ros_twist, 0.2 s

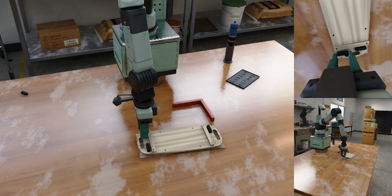R 411 -134 806, 0 0 -100, 99 -15 0, 36. Camera 1178 -361 1541, -77 24 -59, 30 95 0

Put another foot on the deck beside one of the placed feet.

twist: {linear: {x: 0.000, y: 0.000, z: -0.008}, angular: {x: 0.00, y: 0.00, z: 0.00}}
gripper: {position: 0.029}
